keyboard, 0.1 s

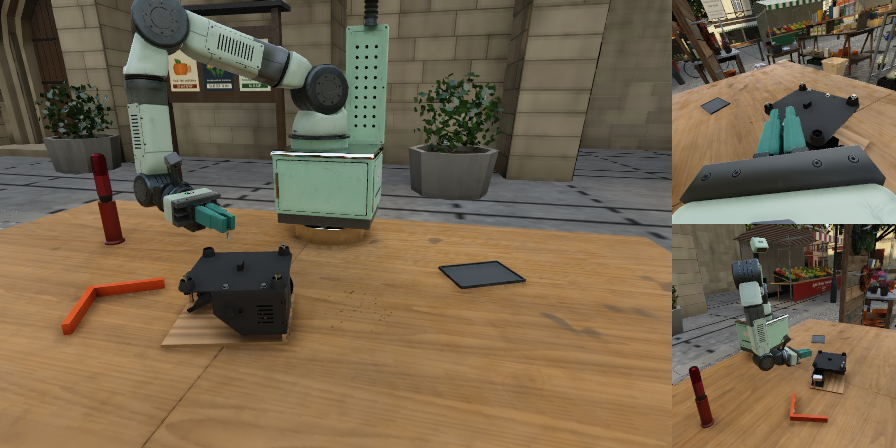R -203 209 624, 80 14 -59, -59 0 -81, 8. Camera 353, 0 32 95, 100 0 0

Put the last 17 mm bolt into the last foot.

> a1 x8
